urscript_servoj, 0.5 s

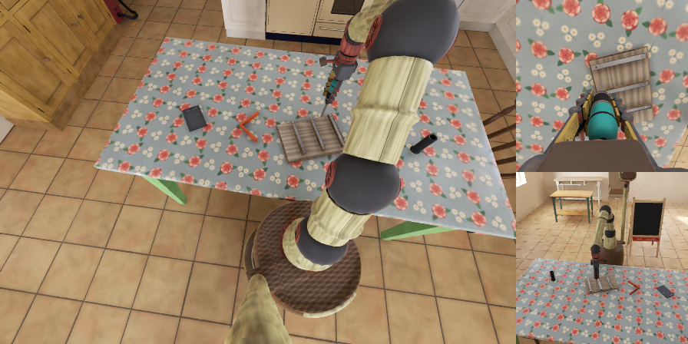R joints 33 20 22 81 0 56 74, 561 -338 954, 0 0 -100, -96 28 0, 34. Torso joints 155. Base. Camera 34 168 1623, 38 -13 -92, -31 -95 0
servoj([0.5674, 0.3575, 0.3886, 1.4158, 0.0052, 0.9844, 1.2841])
rq_move(190)
set_torso([0.155])
set_base([0.000, 0.000, 0.0000])

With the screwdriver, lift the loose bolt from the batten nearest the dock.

servoj([0.4364, 0.2525, 0.4283, 1.5353, 0.0098, 0.9343, 1.4126])
rq_move(255)
set_base([0.000, 0.000, -0.0001])
